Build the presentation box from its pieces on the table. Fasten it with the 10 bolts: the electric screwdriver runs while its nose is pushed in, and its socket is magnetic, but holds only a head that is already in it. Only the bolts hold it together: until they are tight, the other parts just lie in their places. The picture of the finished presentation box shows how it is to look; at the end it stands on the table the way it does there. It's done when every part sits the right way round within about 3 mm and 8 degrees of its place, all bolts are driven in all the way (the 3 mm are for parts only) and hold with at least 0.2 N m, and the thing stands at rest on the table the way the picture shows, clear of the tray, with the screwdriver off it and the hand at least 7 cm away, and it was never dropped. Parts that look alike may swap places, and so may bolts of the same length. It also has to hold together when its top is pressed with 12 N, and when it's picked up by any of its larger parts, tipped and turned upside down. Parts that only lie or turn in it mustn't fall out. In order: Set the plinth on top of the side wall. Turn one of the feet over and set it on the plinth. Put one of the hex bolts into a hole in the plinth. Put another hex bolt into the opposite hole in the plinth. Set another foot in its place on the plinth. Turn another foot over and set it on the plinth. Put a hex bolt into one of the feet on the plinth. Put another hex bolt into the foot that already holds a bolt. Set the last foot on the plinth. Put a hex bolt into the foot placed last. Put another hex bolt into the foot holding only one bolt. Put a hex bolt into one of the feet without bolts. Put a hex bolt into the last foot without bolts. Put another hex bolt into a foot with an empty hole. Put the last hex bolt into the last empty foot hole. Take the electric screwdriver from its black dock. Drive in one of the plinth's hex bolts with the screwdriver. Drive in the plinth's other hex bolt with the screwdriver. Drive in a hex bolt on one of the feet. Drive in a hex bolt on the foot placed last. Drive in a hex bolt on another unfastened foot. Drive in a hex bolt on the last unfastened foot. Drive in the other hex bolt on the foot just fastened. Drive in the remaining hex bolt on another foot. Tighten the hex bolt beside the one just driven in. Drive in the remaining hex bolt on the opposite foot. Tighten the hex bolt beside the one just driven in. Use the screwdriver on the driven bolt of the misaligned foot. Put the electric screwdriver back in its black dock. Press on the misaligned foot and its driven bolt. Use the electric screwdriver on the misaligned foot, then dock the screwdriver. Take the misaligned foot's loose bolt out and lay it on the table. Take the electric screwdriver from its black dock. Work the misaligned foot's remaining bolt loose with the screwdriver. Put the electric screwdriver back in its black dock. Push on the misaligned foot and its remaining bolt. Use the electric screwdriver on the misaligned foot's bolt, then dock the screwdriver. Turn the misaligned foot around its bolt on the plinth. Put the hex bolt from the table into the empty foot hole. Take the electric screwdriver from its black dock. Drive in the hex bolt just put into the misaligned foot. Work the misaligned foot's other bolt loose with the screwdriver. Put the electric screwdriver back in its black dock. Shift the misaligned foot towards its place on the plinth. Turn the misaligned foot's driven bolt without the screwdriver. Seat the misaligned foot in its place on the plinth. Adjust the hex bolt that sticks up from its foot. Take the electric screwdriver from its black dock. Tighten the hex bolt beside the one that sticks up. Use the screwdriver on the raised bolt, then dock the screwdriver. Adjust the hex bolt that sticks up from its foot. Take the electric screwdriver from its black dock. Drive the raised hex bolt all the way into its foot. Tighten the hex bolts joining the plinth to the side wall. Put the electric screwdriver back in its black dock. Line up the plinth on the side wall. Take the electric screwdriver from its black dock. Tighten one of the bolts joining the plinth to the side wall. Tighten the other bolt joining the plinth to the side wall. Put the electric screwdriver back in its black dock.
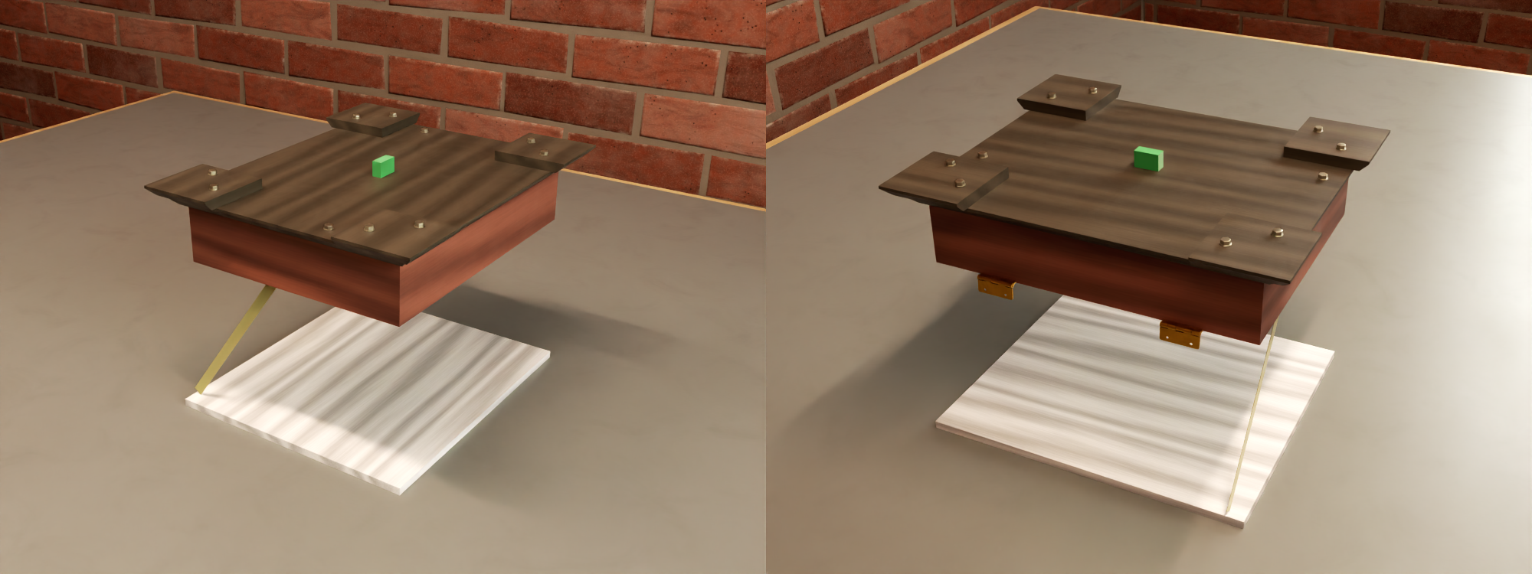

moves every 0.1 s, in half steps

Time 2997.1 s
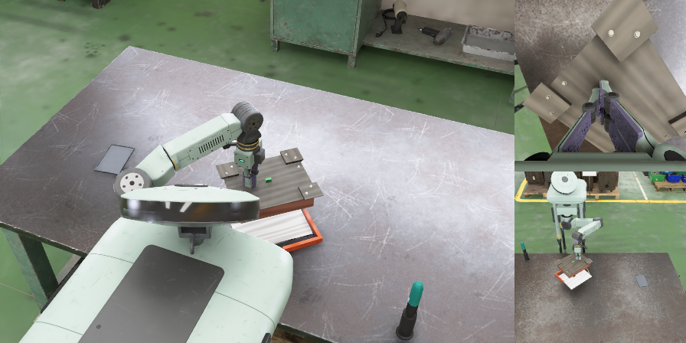C544 R489807563500600499542501591000e418763510

hold
hold
hold
hold
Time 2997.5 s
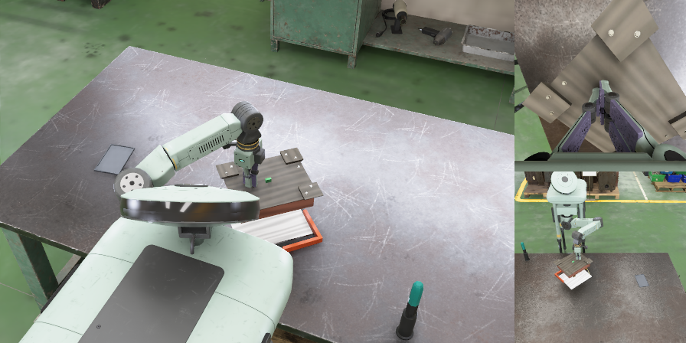C544 R489807563500600499542501591000e418763510

hold
hold
hold
hold
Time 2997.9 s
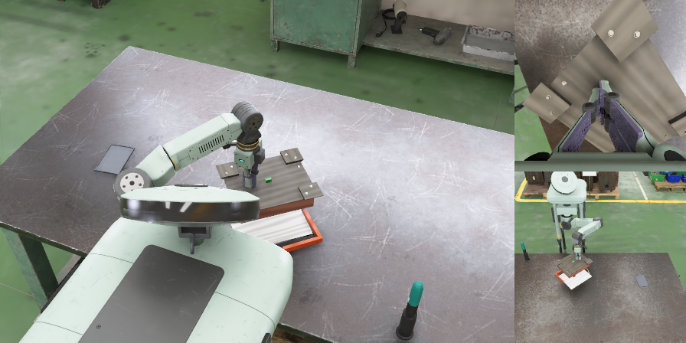C544 R489807563500600499542501591000e418763510

hold
hold
hold
hold
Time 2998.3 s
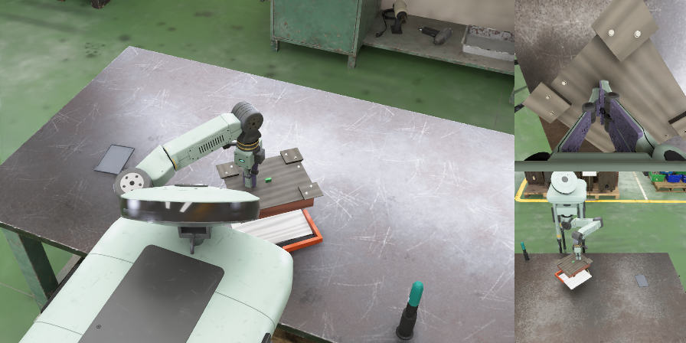C544 R489807563500600499542501591000e418763510

hold
hold
hold
hold
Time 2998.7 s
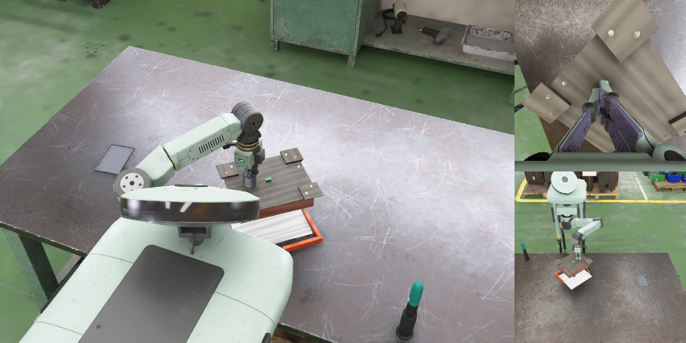C544 R489807563500600499542501591000e418763510

hold
hold
hold
hold
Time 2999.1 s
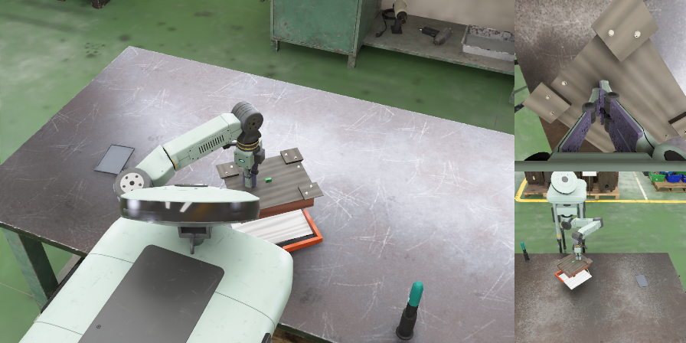C544 R489807563500600499542501591000e418763510

hold
hold
hold
hold
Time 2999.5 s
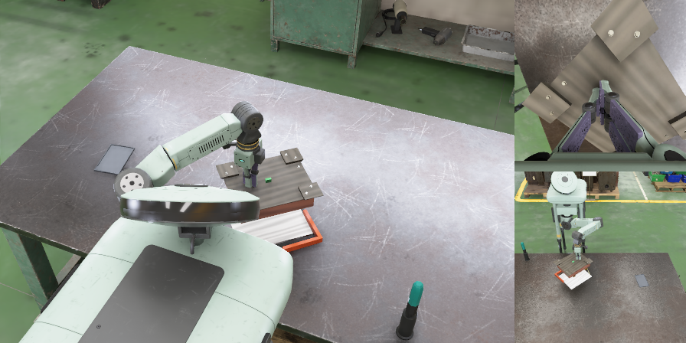C544 R489807563500600499542501591000e418763510

hold
hold
hold
hold
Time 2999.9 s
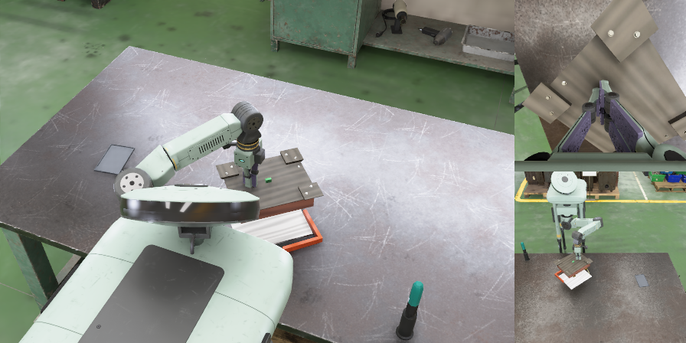C544 R489807563500600499542501591000e418763510

hold
hold
hold
hold
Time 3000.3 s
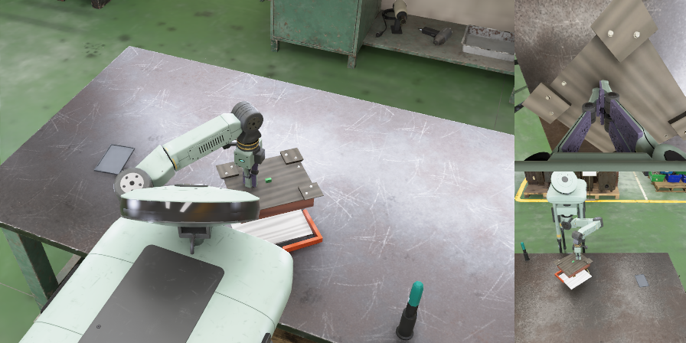C544 R489807563500600499542501591000e418763510

hold
hold
hold
hold
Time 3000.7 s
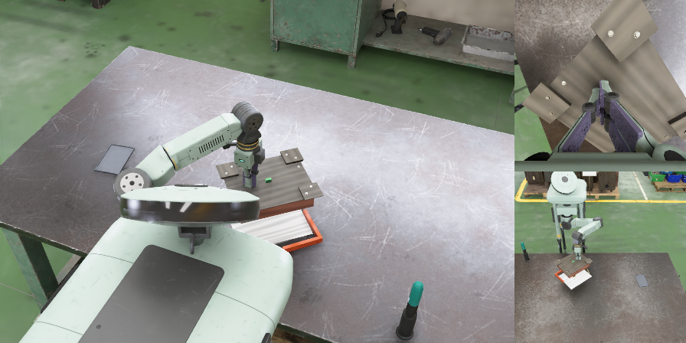C544 R489807563500600499542501591000e418763510

hold
hold
hold
hold
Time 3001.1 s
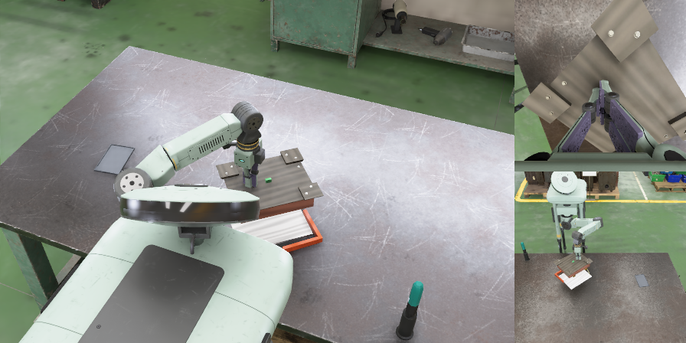C544 R489807563500600499542501591000e418763510

hold
hold
hold
hold
